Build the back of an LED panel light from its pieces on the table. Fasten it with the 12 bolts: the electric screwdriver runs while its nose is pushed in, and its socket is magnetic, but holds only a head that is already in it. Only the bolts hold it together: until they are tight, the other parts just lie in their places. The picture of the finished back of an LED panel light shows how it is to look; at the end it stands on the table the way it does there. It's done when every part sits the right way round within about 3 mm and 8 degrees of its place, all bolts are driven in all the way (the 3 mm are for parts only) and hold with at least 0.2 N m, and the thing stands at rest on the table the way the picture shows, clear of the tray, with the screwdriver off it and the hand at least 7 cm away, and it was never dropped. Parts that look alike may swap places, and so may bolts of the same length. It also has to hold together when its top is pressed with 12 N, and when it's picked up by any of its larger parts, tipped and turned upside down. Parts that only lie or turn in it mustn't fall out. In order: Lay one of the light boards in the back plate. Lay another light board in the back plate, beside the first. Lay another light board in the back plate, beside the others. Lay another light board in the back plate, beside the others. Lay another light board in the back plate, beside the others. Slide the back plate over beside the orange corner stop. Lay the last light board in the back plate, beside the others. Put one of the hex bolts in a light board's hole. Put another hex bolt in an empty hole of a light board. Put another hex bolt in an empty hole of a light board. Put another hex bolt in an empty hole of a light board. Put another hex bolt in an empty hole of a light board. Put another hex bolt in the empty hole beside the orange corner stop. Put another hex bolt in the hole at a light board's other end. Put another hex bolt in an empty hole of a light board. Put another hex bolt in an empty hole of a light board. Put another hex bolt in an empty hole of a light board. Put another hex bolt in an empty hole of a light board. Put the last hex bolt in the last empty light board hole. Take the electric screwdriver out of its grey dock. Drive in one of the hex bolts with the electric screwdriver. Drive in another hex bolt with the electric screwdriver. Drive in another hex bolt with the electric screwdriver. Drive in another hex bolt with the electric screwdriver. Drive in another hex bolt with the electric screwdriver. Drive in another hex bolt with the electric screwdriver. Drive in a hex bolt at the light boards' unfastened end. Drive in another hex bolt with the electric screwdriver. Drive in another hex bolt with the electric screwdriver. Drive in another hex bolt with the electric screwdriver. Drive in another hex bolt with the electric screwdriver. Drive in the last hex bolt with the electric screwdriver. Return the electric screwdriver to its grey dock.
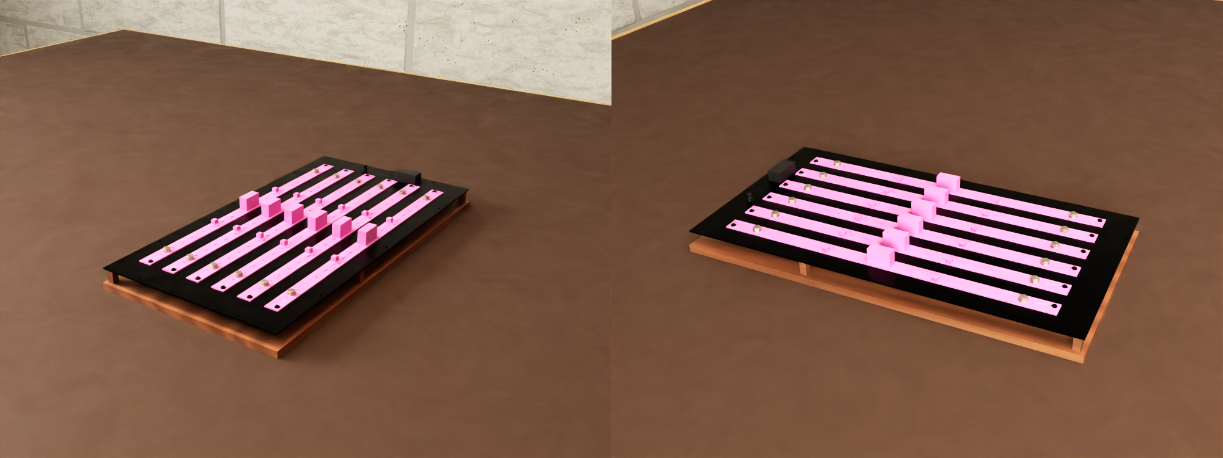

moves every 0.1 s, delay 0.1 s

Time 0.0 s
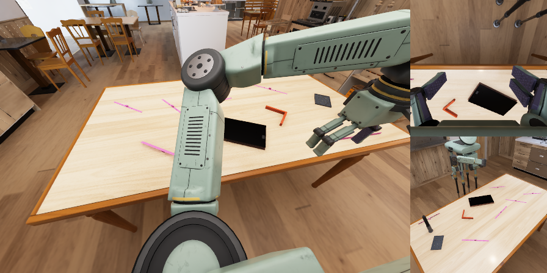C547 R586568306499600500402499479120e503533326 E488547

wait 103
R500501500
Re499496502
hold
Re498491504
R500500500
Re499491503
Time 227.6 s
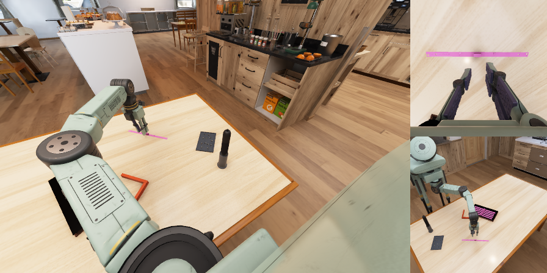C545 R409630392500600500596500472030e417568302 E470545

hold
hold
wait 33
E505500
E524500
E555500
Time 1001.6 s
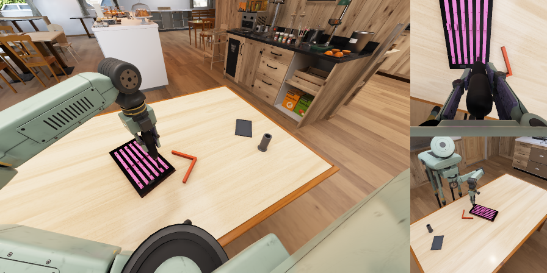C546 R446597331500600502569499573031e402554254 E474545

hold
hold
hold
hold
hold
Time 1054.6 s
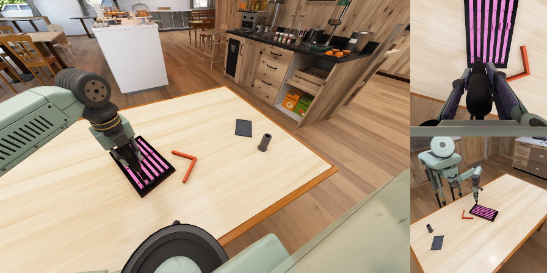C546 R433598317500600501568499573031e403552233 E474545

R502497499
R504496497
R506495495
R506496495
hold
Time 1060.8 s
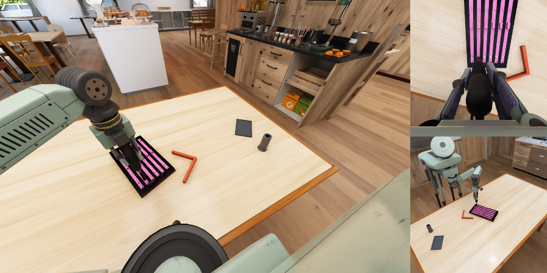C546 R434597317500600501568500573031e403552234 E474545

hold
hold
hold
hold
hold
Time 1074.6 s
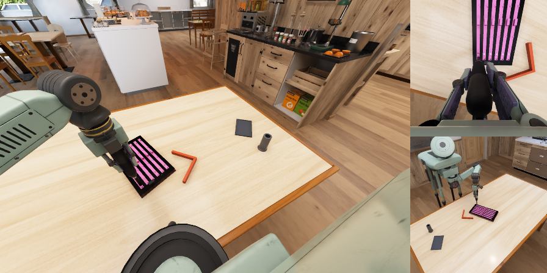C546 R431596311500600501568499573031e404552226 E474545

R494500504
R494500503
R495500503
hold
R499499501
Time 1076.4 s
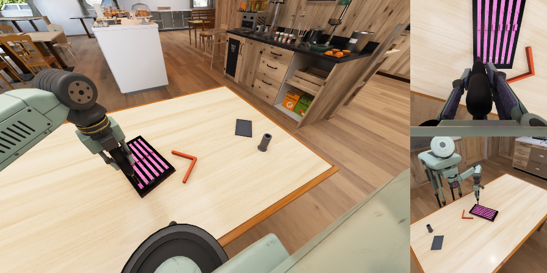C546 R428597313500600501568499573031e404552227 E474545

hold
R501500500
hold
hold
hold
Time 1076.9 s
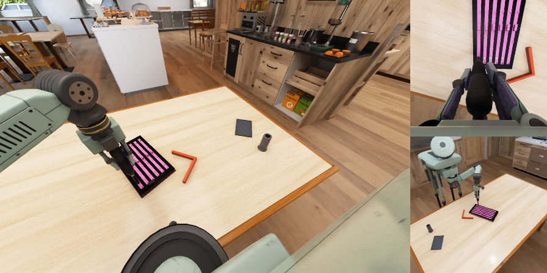C546 R428597313499600501568499573031e404552227 E474545

hold
hold
hold
hold
hold
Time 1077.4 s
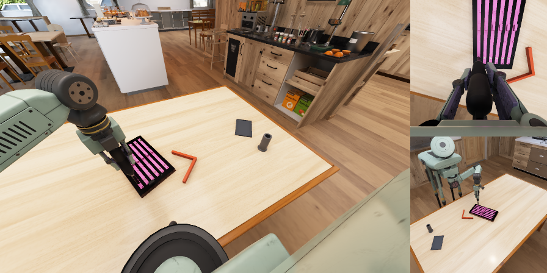C546 R428597313500600501568499573031e404552227 E474545

hold
hold
hold
hold
R500500500
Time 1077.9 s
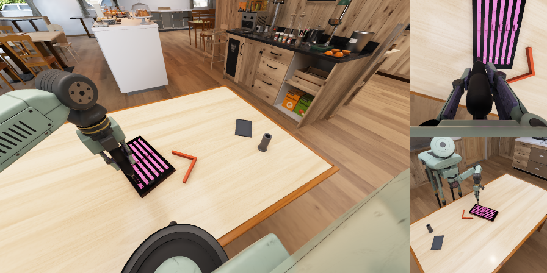C546 R428597313500600501568499573031e404552227 E474545

hold
hold
hold
hold
hold
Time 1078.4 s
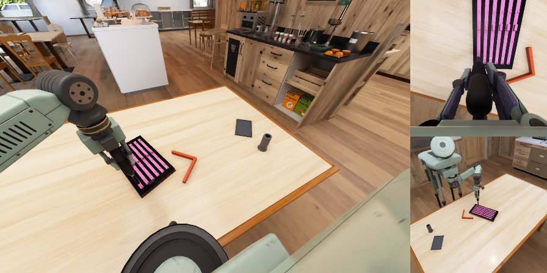C546 R428597313500600501568499573031e404552227 E474545

hold
hold
hold
hold
R500499499
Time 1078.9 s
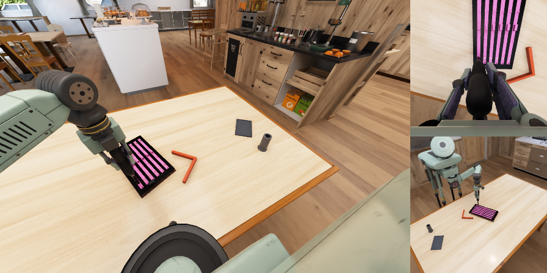C546 R428597313500600501568499573031e404552227 E474545

hold
hold
R501499499
R501499499499500500500
hold
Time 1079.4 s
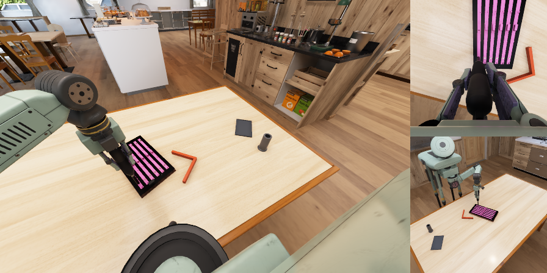C546 R429597313499600501568499573031e404552227 E474545

R501499500
R502499500
hold
hold
R500499499
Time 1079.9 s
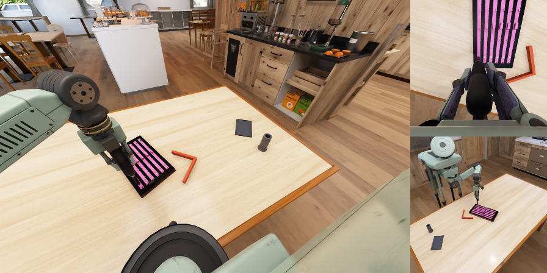C546 R429597313499600500568500573031e404552227 E474545

hold
hold
hold
R499499500
hold
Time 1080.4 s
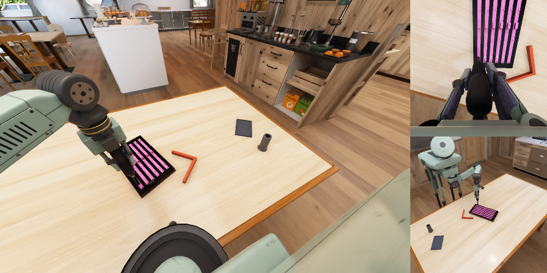C546 R429597312499600501568500573031e404552227 E474545

R499500500
hold
hold
R500500500
hold
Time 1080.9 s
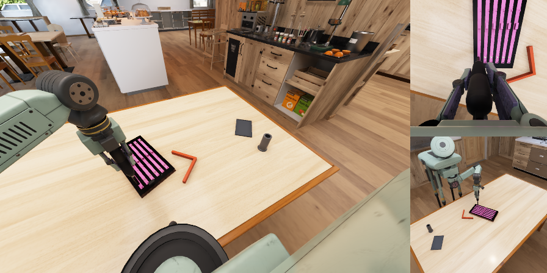C546 R429597312500600500568500573031e404552227 E474545

hold
hold
hold
hold
hold
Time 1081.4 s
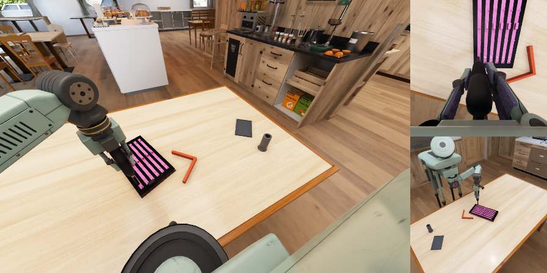C546 R429597312500600500568500573031e404552227 E474545

hold
hold
R500499499
hold
hold
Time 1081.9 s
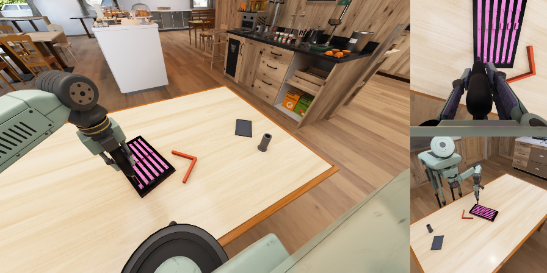C546 R429597312500600501568500573031e404552227 E474545

R500498500
hold
R500499501
R501499501
hold
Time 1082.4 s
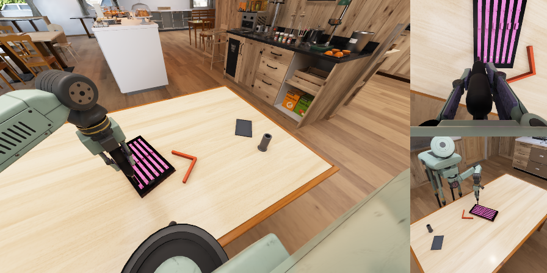C546 R429597312499600500568500573031e404552227 E474545

hold
R500498501
hold
R501499501
Re498504501
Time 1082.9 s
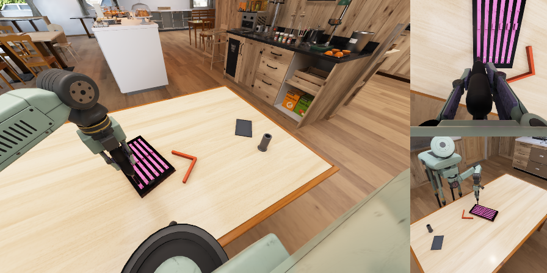C546 R429597313499600500568500573031e404552228 E474545

R500499500
R499499499
hold
R500500499
hold
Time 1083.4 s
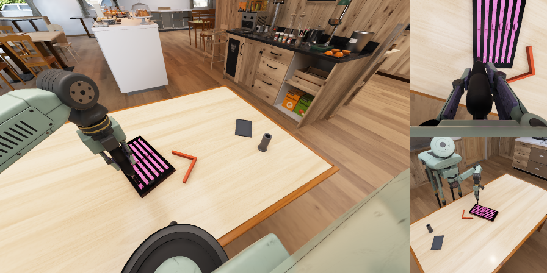C546 R429597313499600501568500573031e403553228 E474545

R500500500
hold
hold
hold
hold
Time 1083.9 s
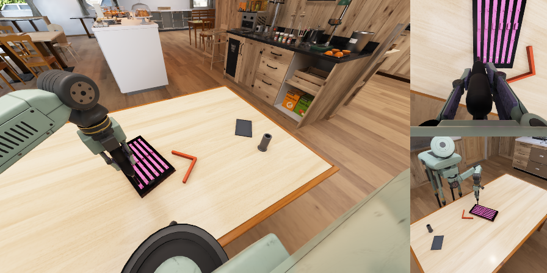C546 R429597313499600500568500573031e403553228 E474545

hold
hold
hold
hold
R500500500
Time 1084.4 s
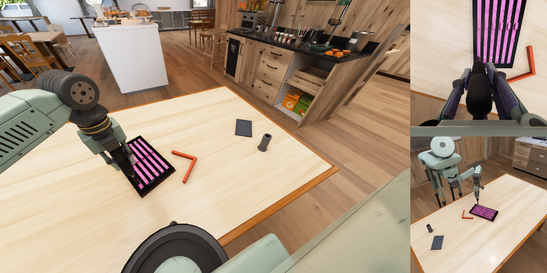C546 R429597313499600500568500573031e403553228 E474545

hold
hold
R500500500501500500500
hold
hold
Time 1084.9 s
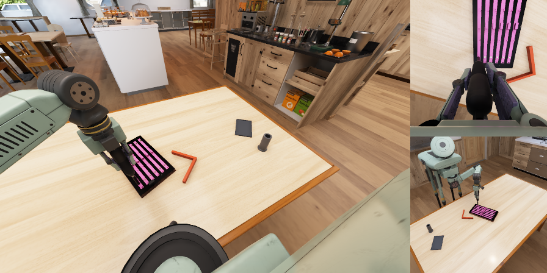C546 R429597312500600500568500573031e403553228 E474545

hold
hold
hold
hold
hold
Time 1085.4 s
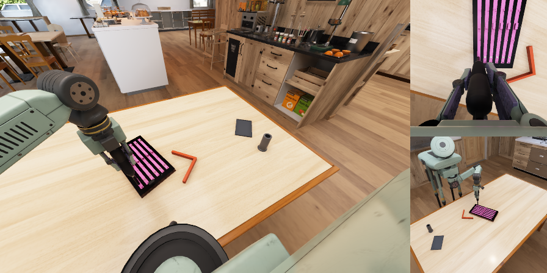C546 R429597312500600500568500573031e403553228 E474545

hold
R500499500
R500498500
hold
R500499500
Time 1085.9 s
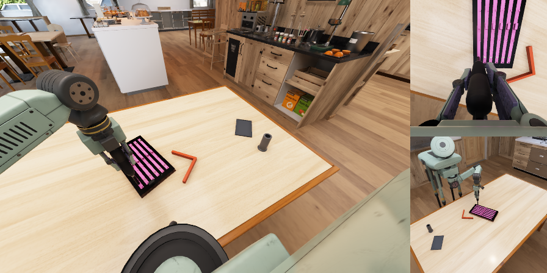C546 R429597313500600501568500573031e403553227 E474545

hold
hold
R500499501
hold
R501499501
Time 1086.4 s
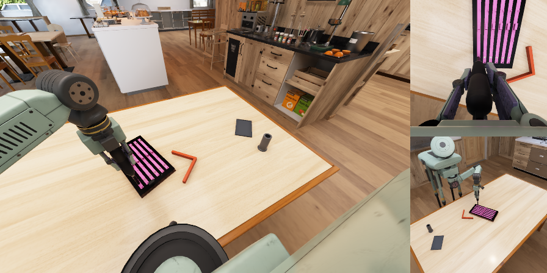C546 R429597313500600501568500573031e403553228 E474545

hold
R500499501
hold
R500499500
hold
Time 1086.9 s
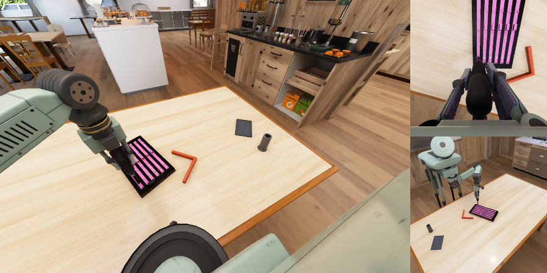C546 R429597313500600501568500573031e403553228 E474545

R500500499
R500500498
hold
hold
hold
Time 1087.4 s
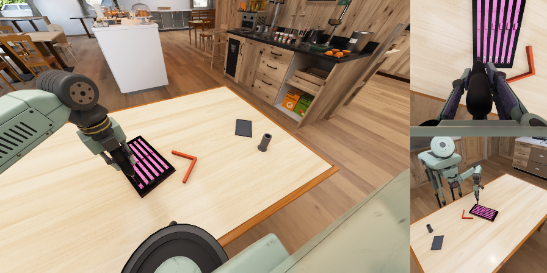C546 R429597313500600501568500573031e403553228 E474545

hold
hold
hold
hold
hold
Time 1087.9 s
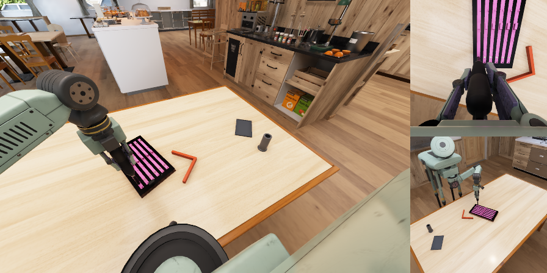C546 R429597313500600501568500573031e403553228 E474545

hold
hold
hold
R500500500
hold
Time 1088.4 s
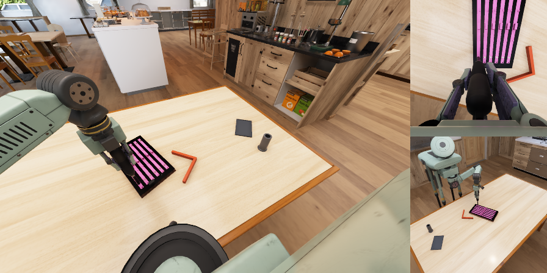C546 R429597313500600501568500573031e403553228 E474545

hold
hold
hold
hold
hold
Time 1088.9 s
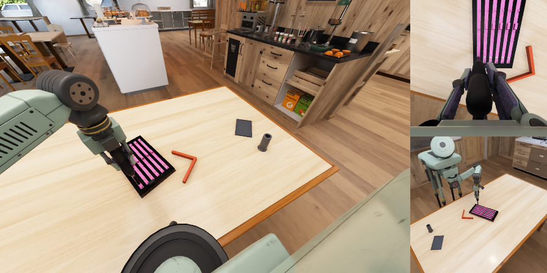C546 R429597313500600501568500573031e403553228 E474545

hold
hold
hold
hold
hold
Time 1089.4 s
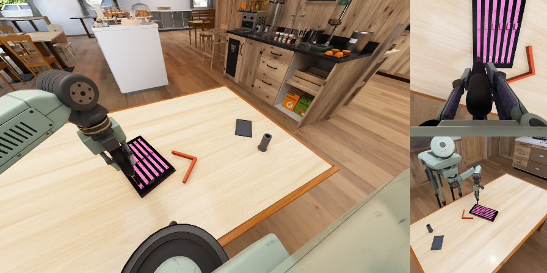C546 R429597313500600501568500573031e403553228 E474545

R500500499
hold
R500500500
R500499501
hold
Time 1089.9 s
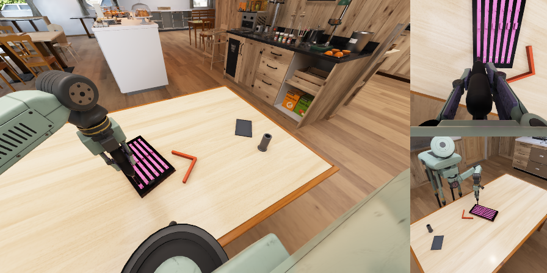C546 R429597312500600501568499573031e403553228 E474545

R500499501
R499499501
hold
R499500500
R500500499
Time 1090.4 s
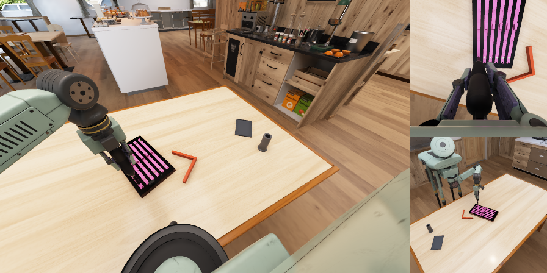C546 R429597313500600501568500573031e403553228 E474545

R500500499
R500500499
R500500499
hold
hold
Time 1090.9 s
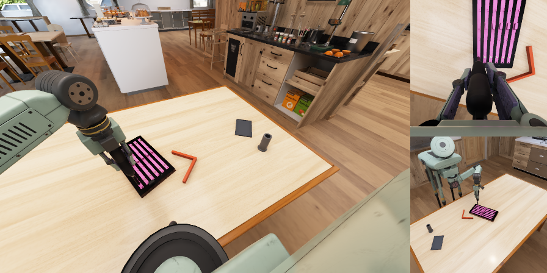C546 R429597312500600501568500573031e403553227 E474545

hold
hold
hold
hold
hold
